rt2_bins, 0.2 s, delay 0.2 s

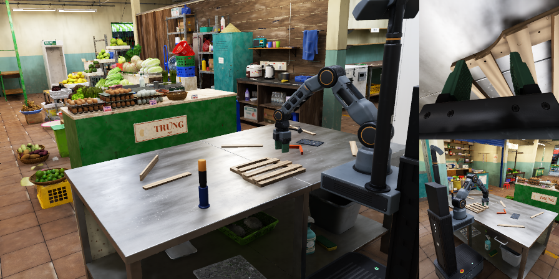R 536 69 847, 0 0 -100, -97 24 0, 56. Base. Camera -688 1337 1415, 80 -53 -28, -56 -83 -4

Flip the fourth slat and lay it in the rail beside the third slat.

0 113 96 126 127 128 83 102 128 128 128
